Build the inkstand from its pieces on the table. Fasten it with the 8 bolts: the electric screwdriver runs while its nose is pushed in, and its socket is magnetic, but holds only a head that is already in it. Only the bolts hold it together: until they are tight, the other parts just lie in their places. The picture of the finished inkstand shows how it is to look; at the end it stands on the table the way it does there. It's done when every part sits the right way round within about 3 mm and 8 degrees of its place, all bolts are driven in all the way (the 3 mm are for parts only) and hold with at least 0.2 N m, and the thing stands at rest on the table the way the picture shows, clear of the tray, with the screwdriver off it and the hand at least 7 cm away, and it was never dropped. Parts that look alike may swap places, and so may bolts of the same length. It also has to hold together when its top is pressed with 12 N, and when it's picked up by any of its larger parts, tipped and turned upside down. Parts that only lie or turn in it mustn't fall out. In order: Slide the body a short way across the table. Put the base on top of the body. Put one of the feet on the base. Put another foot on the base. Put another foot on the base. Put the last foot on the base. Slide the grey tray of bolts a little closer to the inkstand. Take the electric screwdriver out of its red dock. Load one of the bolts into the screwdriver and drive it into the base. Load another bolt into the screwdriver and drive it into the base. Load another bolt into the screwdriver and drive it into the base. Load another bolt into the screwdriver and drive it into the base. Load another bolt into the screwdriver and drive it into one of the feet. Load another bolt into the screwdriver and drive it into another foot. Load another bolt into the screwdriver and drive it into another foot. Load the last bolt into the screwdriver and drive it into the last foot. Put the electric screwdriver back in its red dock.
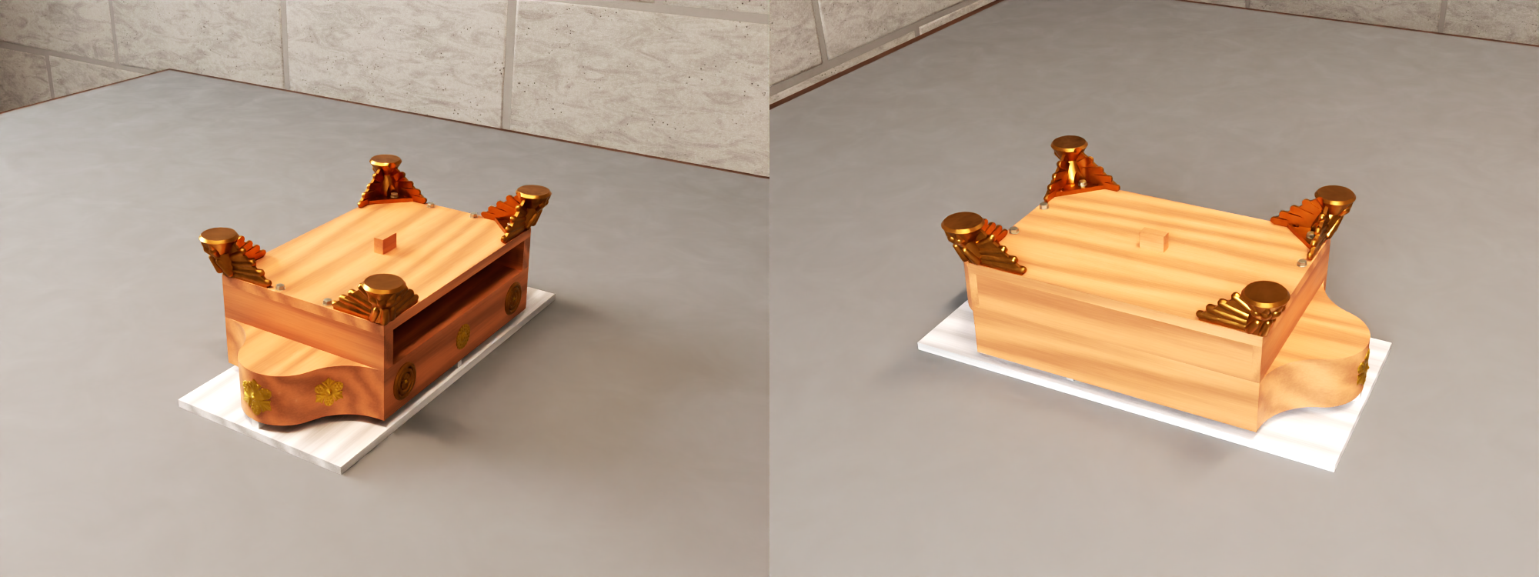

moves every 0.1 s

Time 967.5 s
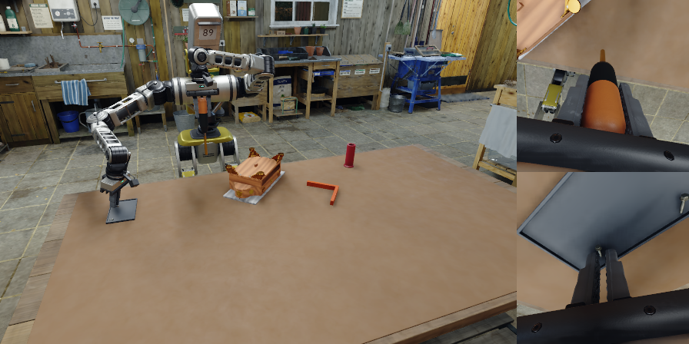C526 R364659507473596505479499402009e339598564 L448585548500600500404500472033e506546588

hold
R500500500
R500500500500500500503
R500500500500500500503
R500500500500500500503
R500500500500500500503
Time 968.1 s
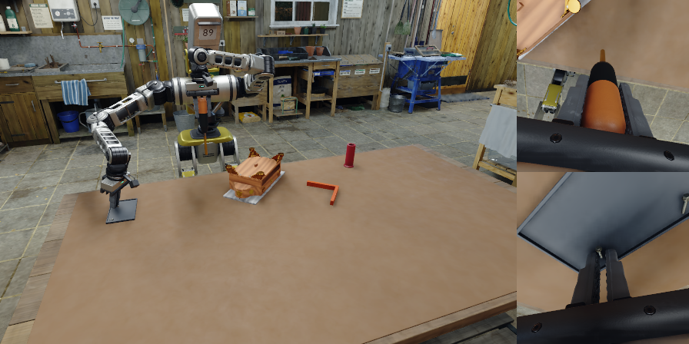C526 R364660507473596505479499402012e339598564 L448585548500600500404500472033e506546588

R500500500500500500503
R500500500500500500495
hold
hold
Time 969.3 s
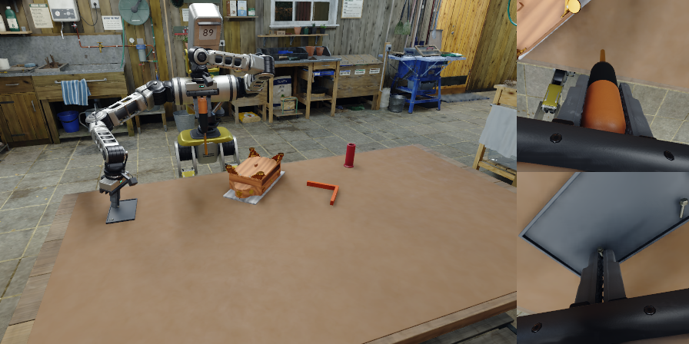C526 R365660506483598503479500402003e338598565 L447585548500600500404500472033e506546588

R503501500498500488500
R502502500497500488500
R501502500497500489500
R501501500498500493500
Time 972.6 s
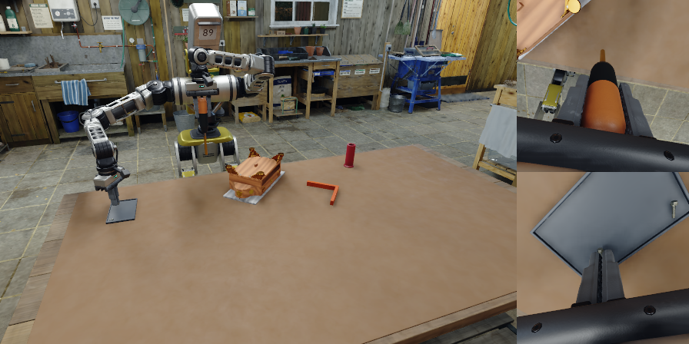C526 R366657506500600500480500402002e332596570 L448585548500600500404500472033e506546588

R503487501500500499500
R508482503500499496500
R516480507500499492500
R528482514500498486500
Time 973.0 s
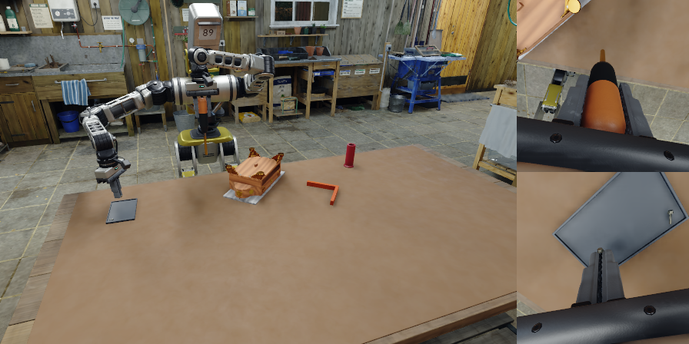C526 R371649508509600499481501402002e331594571 L448585548500600500404500472033e506546588

R539487520500497480500
R546490523500496476500
R550491525500496474500
R550490526500496473500
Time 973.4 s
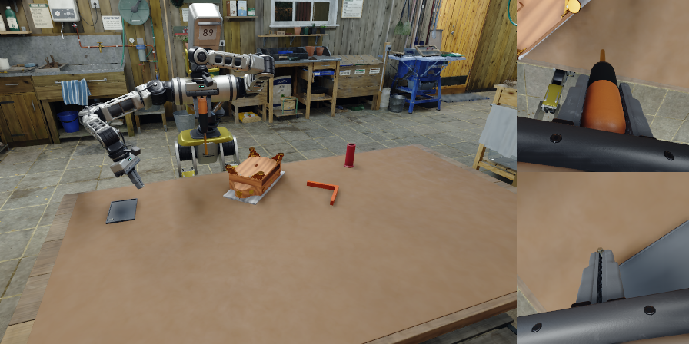C526 R391645518542591501488506401002e326594576 L448585548500600500404500472033e506546588

R549489527499496473500e490499513
R550489526498496473500
R551489525498497473500
R550490525498497473500
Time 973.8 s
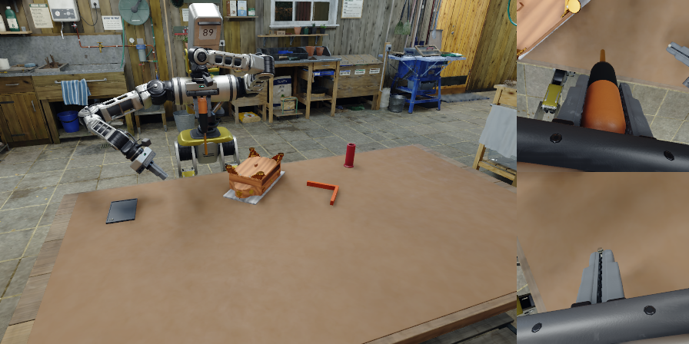C526 R410641528570571502495507400002e323596580 L447585548500600500404500472033e506546588

R549489525498497473500
R549487526497498473500
R547486526497499473500
R544486525497499475500
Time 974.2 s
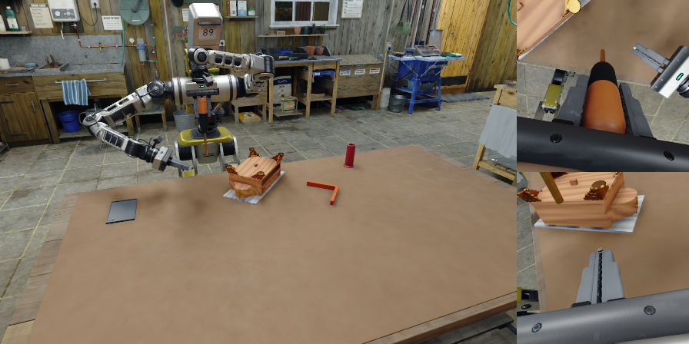C526 R433635540594535502501503400002e325604583 L448585548500600500404500472033e506546588

R539487521497499479500
R534489515498499484500
R527492509499499490500
R517496505
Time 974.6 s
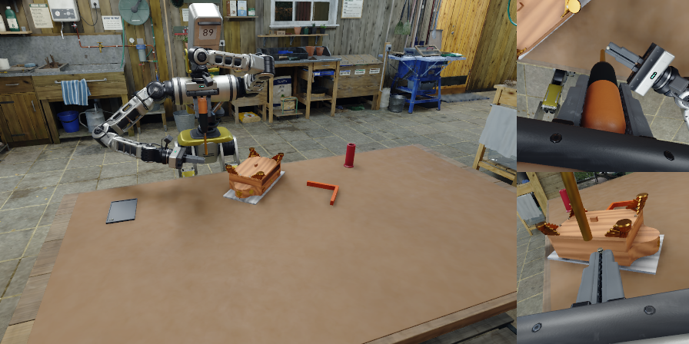C526 R447630546599515503503500400002e331617584 L448585548500600500404500472033e506546588

R509498502
R503499501500500500500
hold
hold
hold
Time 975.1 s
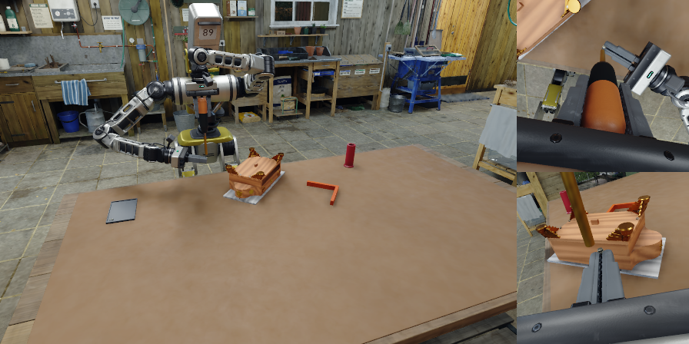C526 R448630546599515503503500400002e333618583 L448585548500600500404500472033e506546588

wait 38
L500499499
L500500498
L500501497
L500501497
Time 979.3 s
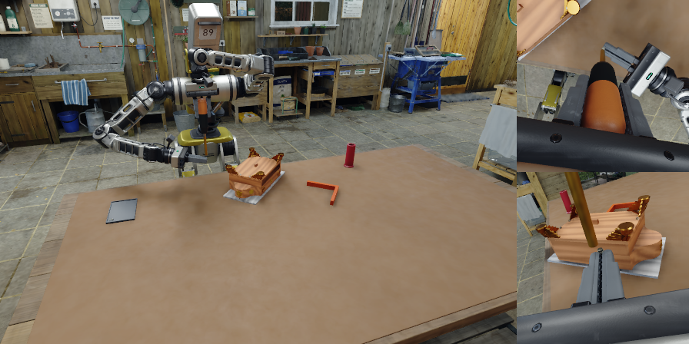C526 R448630546599515503503500400002e333617583 L448586547500600500404500472033e506546587

L501501497
L501502496
L500503497
L500505500
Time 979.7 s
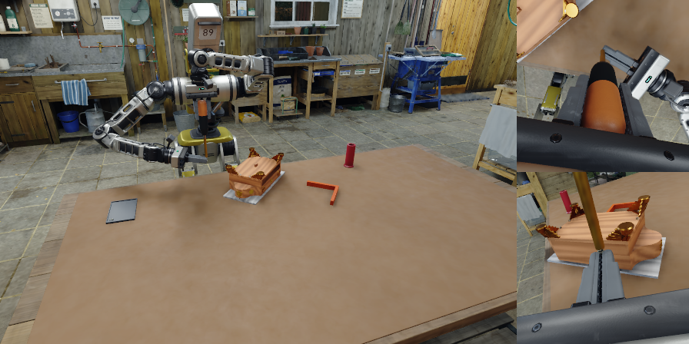C526 R448630546599515503503500400002e333617583 L448587546500600500404500472033e505547587

L500504501
L501503501
L500504501
L500504501
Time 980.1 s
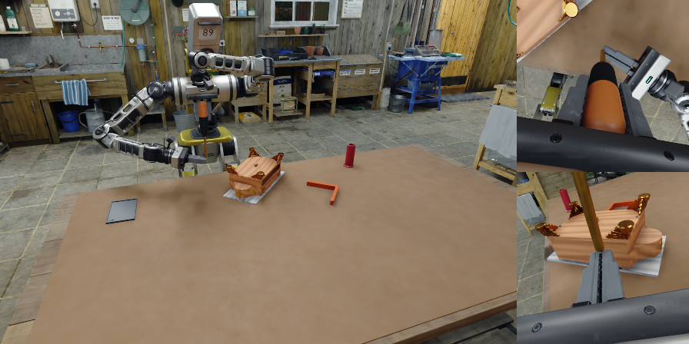C526 R448631546599516503503500400002e332617583 L448588546500600499404499471033e506547587

L499504501
L499504501
L500504501
hold
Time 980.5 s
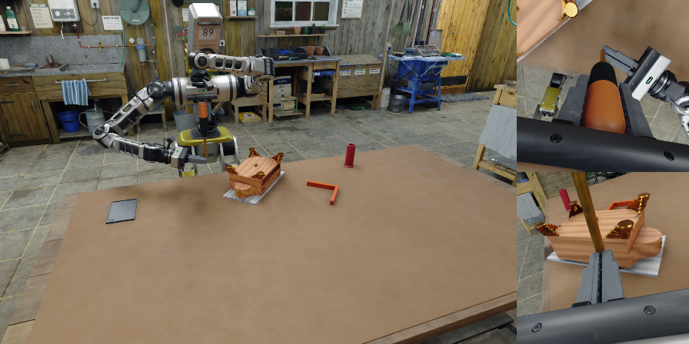C526 R448631546599516503503500400001e332617583 L448589546500600499404500471033e506548587

hold
hold
L499501501
L499500501
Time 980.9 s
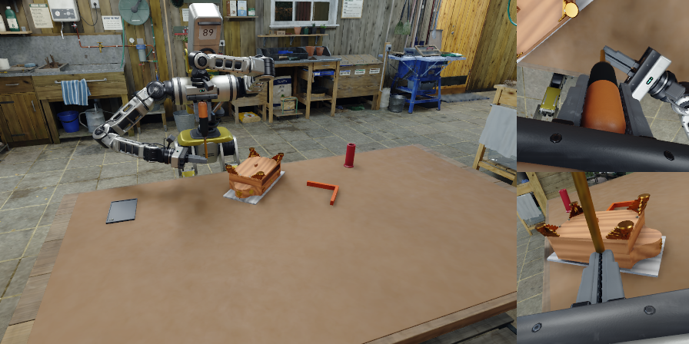C526 R448631546599515503503500400001e332617583 L448589546500600499404500471033e506548587

L499499501
L499499500
L499499500
L499500501
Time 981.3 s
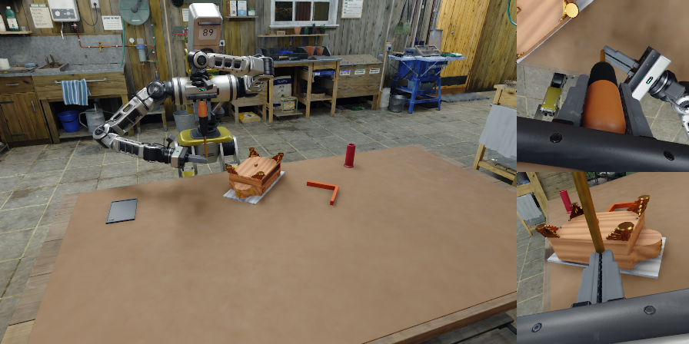C526 R448630546599515503503500400002e332617583 L448588546500600499404500471033e506547587

hold
hold
hold
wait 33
R501500500500500500514
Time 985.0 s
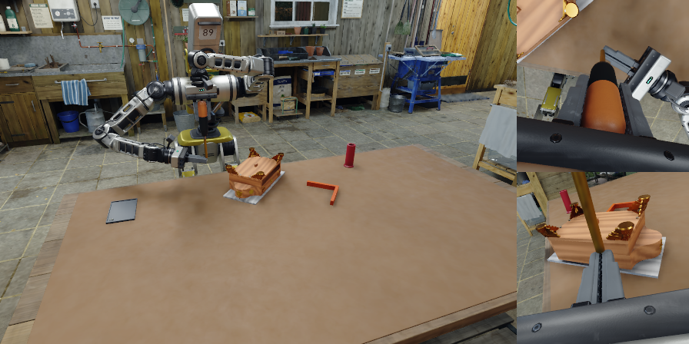C526 R448630546599515503503500400002e332617583 L448588546500600499404500472033e506547587

R501500500500500500505
R500500500500500500492
L500499500
hold
R499501500
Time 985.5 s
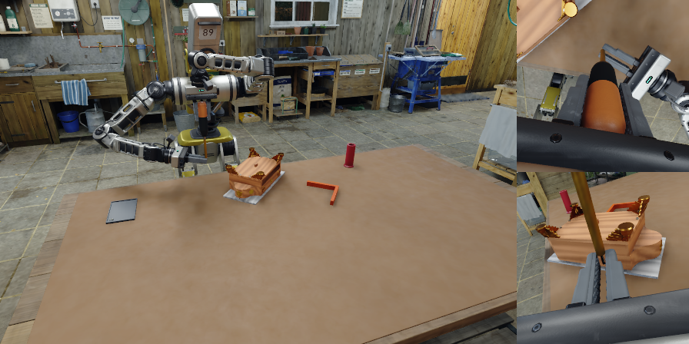C526 R448630546599515503503500400008e333617583 L447589546500600499404500472033e506547587

R496501500 L501498501
R492501499500500500505 L501495501
R486502496501501502500 L503492501
R480504492503501505497 L506490501
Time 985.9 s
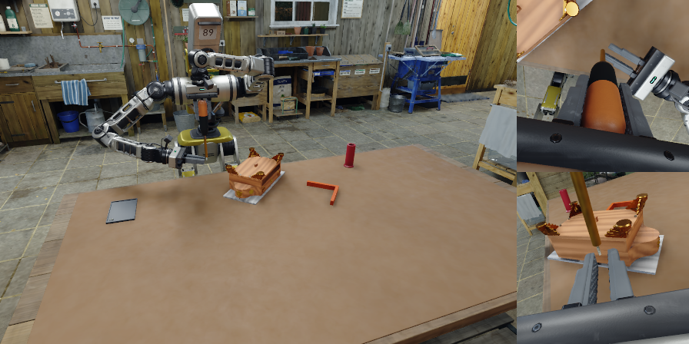C526 R445631546599516502502500400013e331616585 L448587546500600500404500472033e506547587

R474506486504501509500 L514490504
R469508480505502513500 L526491508
R465510475507503517500 L537493510
R464510469508504521500 L544494511
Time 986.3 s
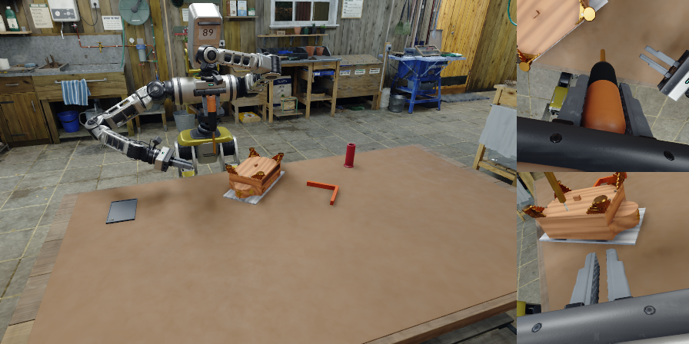C526 R432634537594534501498508400010e325606583 L458584549500600499404500471033e515546591

R464511465509504523500 L548495513
R463511464509506524500 L549496514e539495527
R463511464509507524500 L549497514e536493530
R461510462508508525500 L549496514
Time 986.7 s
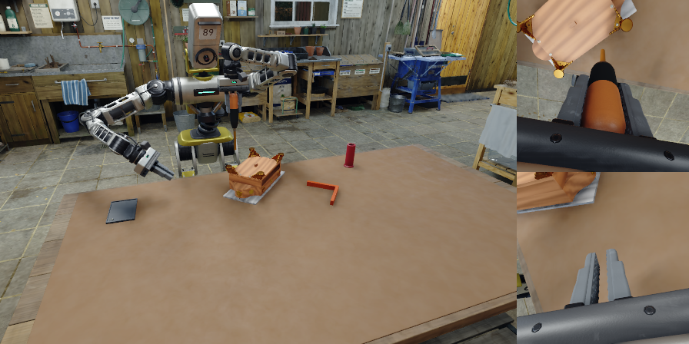C526 R415639522577563501485519403010e327599577 L479583555500600499404500472033e532545601

R460511460507508525500 L549497513
R460511462506509524500 L549499511
R461511465506509524504 L549501511e526505530
R462511466505510524500 L548502513
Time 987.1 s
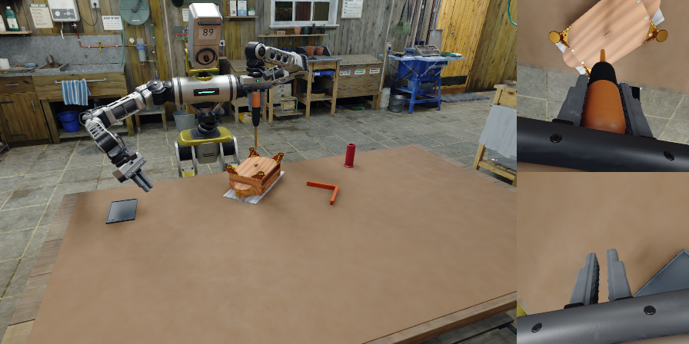C526 R398643506550587501465521408014e334596568 L501583560500600500404500472033e545548613

R462511466503510524497 L545501513
R463510465502510524500 L538505511
R465509466502510523500 L529509508
R469507472501508519500 L518515505
